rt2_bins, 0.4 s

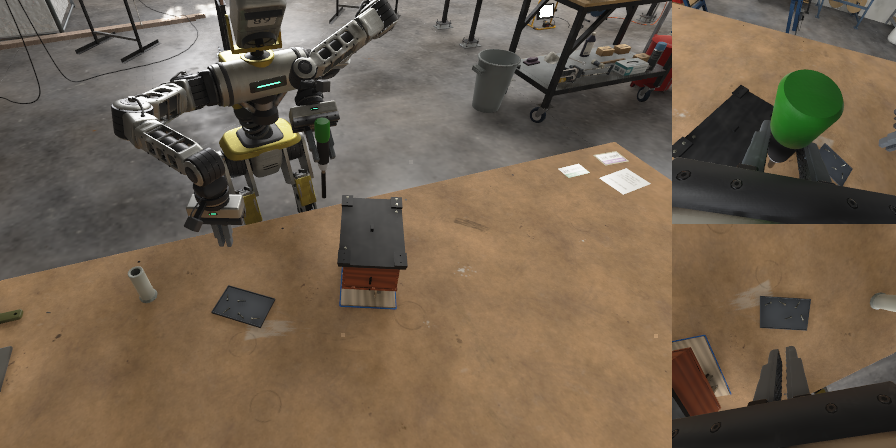R 557 -299 272, 1 0 -100, -50 -86 0, 7. L 523 -23 395, 78 -14 -61, -17 -98 0, 29. Base. Camera 1238 -380 960, -62 34 -71, 48 88 0

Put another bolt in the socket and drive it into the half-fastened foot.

0 125 128 106 128 128 94 235 128 128 128 128 128 128 255 128 128 128
